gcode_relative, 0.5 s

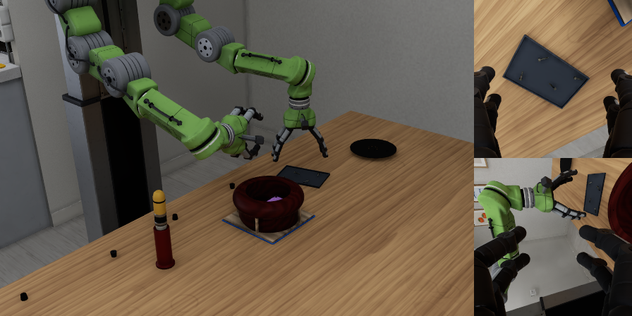R 538 -18 267, -28 91 -31, 11 -30 -95, 60, tips 19 -38 147, 18 38 146, -18 38 146, -18 -38 147. L 488 240 97, 0 1 -100, -66 -75 -1, 126, tips 19 74 147, 18 -74 146, -18 -74 147, -18 74 147. Base. Camera 1524 -1055 883, -64 64 -43, 72 69 -4

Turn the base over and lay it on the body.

T1 G91 G1 X0.5 Y3.1 Z0.2 A0.0 B0.0 C0.0 S59.5
T2 G91 G1 X0.2 Y2.0 Z-0.7 A-0.1 B0.0 C0.0 S126.1
M100 (base) 15.6 90.7 0.0
